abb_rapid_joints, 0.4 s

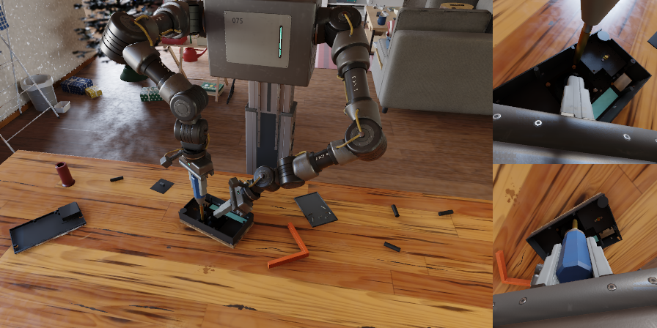R joints 100 5 -126 95 -54 7 31, 508 -81 179, 0 0 -100, -53 -85 0, 34. L joints 57 22 -111 92 0 -19 -115, 484 -37 54, 33 -72 -61, -91 -42 0, 0. Torso joints 822. Base. Camera 1221 291 892, -75 -23 -62, -28 96 -2
T_ROB_R: MoveAbsJ [100.1,4.8,-126.0,94.9,-54.2,6.9,31.1], vmax, fine, tool0;
T_ROB_R: g_MoveTo 34.3;
T_ROB_L: MoveAbsJ [57.2,22.0,-110.6,92.3,0.2,-19.4,-115.0], vmax, fine, tool0;
T_ROB_L: g_MoveTo 0.0;
Set_torso [821.9];
Set_base [0.0,0.0,0.0];

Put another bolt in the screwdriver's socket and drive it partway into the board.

T_ROB_R: MoveAbsJ [100.8,4.7,-126.3,95.2,-53.9,7.4,31.4], vmax, fine, tool0;
T_ROB_R: g_MoveTo 0.0;
T_ROB_L: MoveAbsJ [56.6,21.6,-110.9,91.0,0.3,-18.9,-115.2], vmax, fine, tool0;
T_ROB_L: g_MoveTo 2.3;
Set_torso [827.3];
Set_base [-0.1,0.0,0.0];
